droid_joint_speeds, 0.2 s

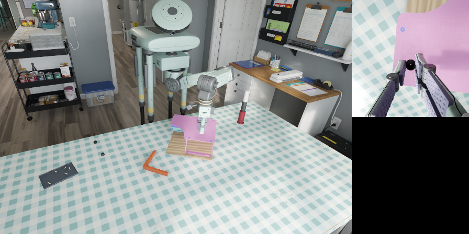R joints -39 111 79 93 68 99 62, 725 -92 171, -1 0 -100, -87 49 1, 16. Torso joints 555. Base. Camera 1458 -608 777, -76 38 -52, 43 90 3

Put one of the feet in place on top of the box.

[0.22, -0.01, 0.03, -0.33, 0.10, 0.08, 0.53, 0.92, 0.000, 0.000, 0.000, 0.00]
